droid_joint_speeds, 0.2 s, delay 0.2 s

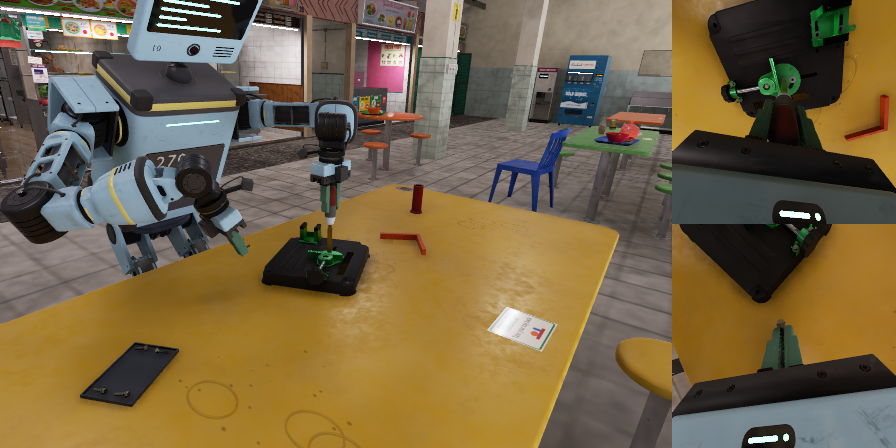R joints 84 40 -56 102 -99 82 -28, 525 -140 140, 7 45 -89, 99 -16 0, 4. L joints 119 27 -91 84 92 -90 58, 564 131 188, 0 0 -100, -1 100 0, 30. Torso joints 409. Base. Camera 1229 -688 529, -58 74 -35, 78 63 3

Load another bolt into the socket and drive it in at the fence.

[0.00, 0.00, 0.00, 0.00, 0.00, 0.00, 0.00, 1.00, 0.00, 0.00, 0.00, 0.00, 0.00, 0.00, 0.00, 0.99, 0.000, 0.000, 0.000, 0.00]
